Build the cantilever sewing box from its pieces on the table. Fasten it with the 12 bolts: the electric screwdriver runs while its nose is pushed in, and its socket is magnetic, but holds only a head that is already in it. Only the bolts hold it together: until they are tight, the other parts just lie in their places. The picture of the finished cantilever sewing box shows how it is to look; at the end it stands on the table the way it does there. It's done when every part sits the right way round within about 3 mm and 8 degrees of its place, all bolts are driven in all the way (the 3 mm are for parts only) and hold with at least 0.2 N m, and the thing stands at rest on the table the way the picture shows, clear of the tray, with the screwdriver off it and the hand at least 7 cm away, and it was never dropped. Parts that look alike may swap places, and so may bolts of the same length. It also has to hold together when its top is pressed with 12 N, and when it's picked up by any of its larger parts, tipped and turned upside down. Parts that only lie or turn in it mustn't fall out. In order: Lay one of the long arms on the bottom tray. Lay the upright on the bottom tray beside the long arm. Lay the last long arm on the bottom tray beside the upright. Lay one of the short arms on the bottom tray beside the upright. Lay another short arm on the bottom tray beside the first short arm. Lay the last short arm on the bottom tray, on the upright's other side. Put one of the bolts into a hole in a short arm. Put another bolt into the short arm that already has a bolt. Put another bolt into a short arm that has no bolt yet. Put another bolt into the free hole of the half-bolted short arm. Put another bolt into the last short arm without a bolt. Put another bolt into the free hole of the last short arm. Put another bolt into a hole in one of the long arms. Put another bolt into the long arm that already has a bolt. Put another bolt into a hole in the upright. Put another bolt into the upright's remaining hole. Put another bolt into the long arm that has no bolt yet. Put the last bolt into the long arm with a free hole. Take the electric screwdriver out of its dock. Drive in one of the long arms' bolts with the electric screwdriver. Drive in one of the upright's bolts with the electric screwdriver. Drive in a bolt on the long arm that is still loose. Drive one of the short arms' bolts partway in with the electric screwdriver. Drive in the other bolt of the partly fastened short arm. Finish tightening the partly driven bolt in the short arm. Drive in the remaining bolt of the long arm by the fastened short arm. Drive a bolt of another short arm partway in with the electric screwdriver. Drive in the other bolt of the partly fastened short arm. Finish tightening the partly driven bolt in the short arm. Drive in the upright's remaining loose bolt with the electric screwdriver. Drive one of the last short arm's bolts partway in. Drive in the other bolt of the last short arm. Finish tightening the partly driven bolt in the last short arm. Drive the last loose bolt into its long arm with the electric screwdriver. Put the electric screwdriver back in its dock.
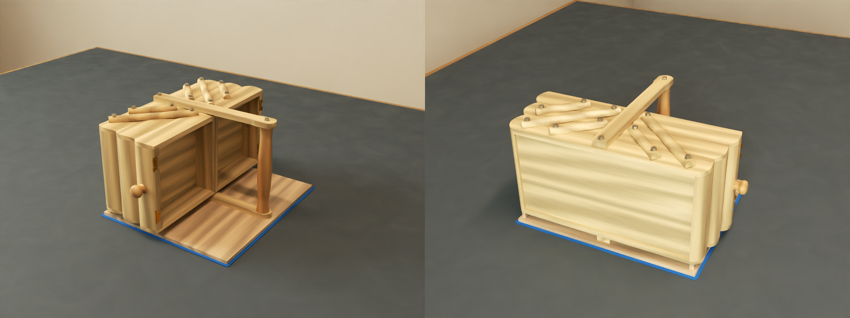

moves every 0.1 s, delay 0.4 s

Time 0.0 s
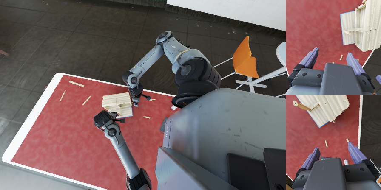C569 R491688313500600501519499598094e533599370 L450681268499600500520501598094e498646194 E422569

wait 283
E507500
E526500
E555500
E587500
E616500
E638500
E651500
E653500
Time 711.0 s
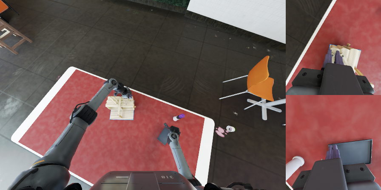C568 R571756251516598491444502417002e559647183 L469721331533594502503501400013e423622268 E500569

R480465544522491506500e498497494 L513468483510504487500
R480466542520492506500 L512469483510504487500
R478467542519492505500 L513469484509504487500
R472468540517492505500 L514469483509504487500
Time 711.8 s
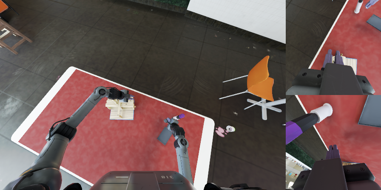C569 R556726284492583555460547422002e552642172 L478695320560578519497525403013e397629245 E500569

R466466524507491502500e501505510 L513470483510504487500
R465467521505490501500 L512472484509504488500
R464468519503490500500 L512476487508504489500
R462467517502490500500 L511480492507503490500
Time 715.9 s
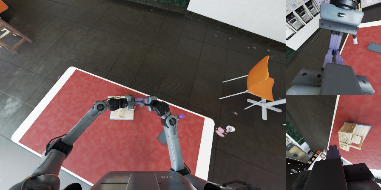C569 R500673311457575550504557418002e547649197 L499670307589536528503557418013e394635227 E500569

L500500501
L501499501
hold
L501500500
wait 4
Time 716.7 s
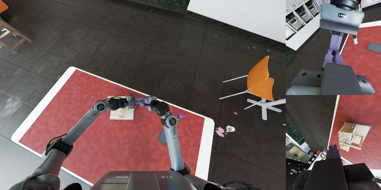C569 R500673311457575550504557418002e547649197 L500670308589536528503557418013e394635227 E500569

hold
hold
hold
hold
L500500500500500500487
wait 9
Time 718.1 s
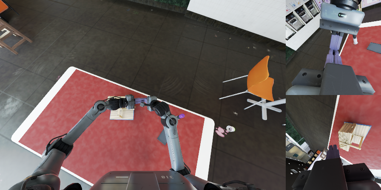C569 R500673311457575550504557418002e547649197 L500670308589536528503557418006e395635227 E500569

hold
hold
R500500500500500500515
R500500500500500500508
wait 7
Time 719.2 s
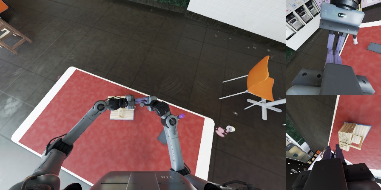C569 R500673311457575550504557418017e547649197 L500670308589536528503557418006e395635227 E500569

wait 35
R504501502500499499500 L496499500500499500500
R509503504502498498500 L491497501499498501500
R514502507506493495500 L485500506496496503500
R520501508510488491500 L479505512493492504500
R524496508515482487500 L475511521489488506500
R524491505518478484500 L473518526486484508500
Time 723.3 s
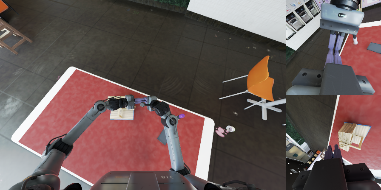C569 R501673311457575550505557418010e547649197 L499670308589536529503557418006e394635226 E500569

R524488505519477482500e543503506 L470522530484482509500
R522488504520477482500 L468525528484482510500
R521490505520477482500 L465527524484482510500
R520491505520477482500 L463529517483481510500
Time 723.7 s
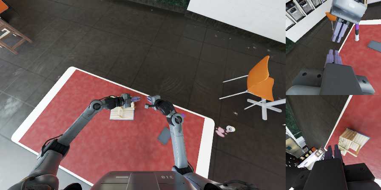C569 R509673314457573554526567430010e553650200 L490672313583545534510548413006e391633226 E500569

R520491504519477483500 L462531511483481510500
R522490503519477483500 L462533506484482510500
R523488503520476482500 L465534497484482510500
R522488502520476482500 L468534488484482510500
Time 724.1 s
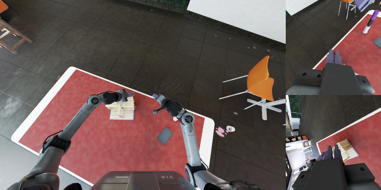C569 R519669315456567560563571468010e572650202 L476683324565564541529529409006e393633231 E500569

R522488503520476482500 L472533481485483509500
R521489504521476482500 L477530478486484509500
R521490505520477482500 L484525480488487507500
R519490504518479483500 L490521485492491505500
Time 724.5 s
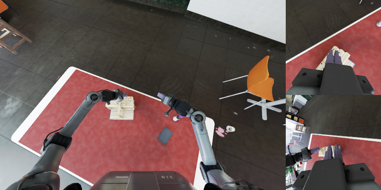C569 R528665317451560563583553515010e590646205 L459697326543582538552512415006e394632234 E500569

R515492502514484488500 L495515492495495503500
R510495500509489492500 L498510497
R505498500504494496500 L499504500
hold
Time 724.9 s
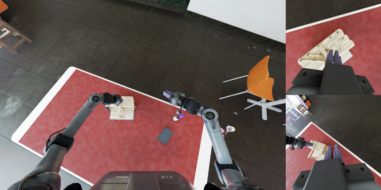C569 R538660318443554562580518557010e605639208 L449710317525593527570502428006e396634233 E500569

R500501499500500500500
L500500500
R500500500
hold
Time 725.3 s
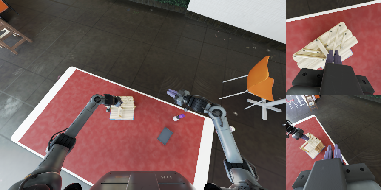C569 R543658319439553560569498572010e611635211 L448715315521595524573501431006e397635233 E500569

hold
hold
hold
hold
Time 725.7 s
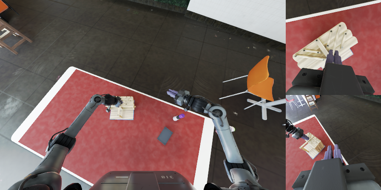C569 R543658319439553560569498572010e611635210 L447715315521595524573501431006e397635233 E500569

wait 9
L500501500
L501503500
L501505499
L501505499
L501506499
L501506500
L501506500
L500504499
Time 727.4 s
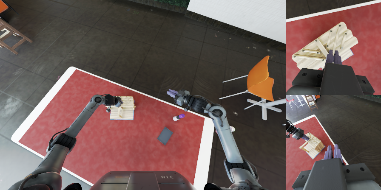C569 R543658319439553560569498572010e611635210 L448716315521595524573501431006e398635233 E500569

hold
L500500500
hold
hold
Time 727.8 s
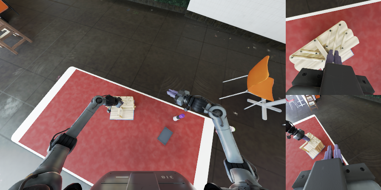C569 R543658319439553560569498572010e611635210 L448719315521595524573501431006e398635233 E500569

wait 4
L500503500
L500505500
L500504500
hold
hold
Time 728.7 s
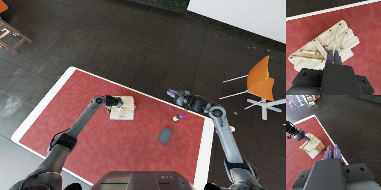C569 R543658319439553560569498572010e611635210 L448719315521595524573501431006e398635233 E500569

hold
hold
hold
hold
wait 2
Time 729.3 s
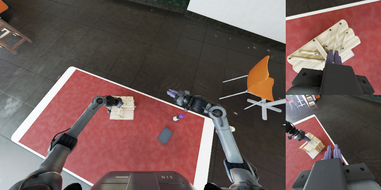C569 R543658319439553560569498572010e611635210 L448721315521595524573501431006e399636233 E500569

L500501500
hold
L501501500
L500501500
L500502500
hold
L500501500
L500501500
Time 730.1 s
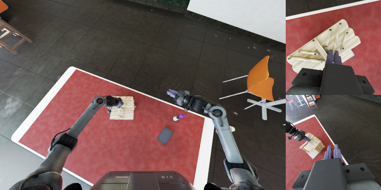C569 R543658319439553560569498572010e611635210 L448721315521595524573501431006e399636233 E500569

L500501500
L500502500
L500502500
hold
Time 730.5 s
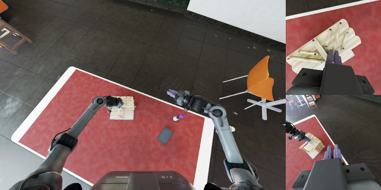C569 R543658319439553560569498572010e611635210 L448722315521595524573501431006e399636233 E500569

L500501500
hold
hold
hold
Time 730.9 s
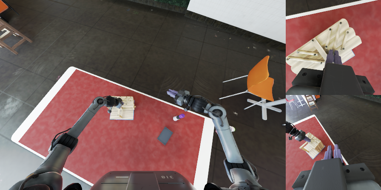C569 R543658319439553560569498572010e611635210 L448722315521595524573501431006e399636233 E500569

Le503503496
hold
hold
L500500500500500500515
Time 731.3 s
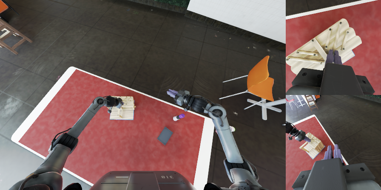C569 R543658319439553560569498572010e611635210 L448723315521595524573501431006e399636233 E500569

L500500500500500500507
hold
hold
hold
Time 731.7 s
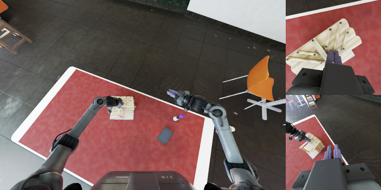C569 R543658319439553560569498572010e611635210 L448723315521595524573501431006e400637232 E500569

hold
hold
hold
hold
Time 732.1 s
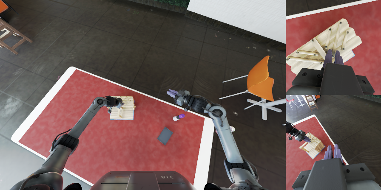C569 R543658319439553560569498572010e611635210 L448723315521595524573501431013e400637232 E500569

hold
hold
hold
hold
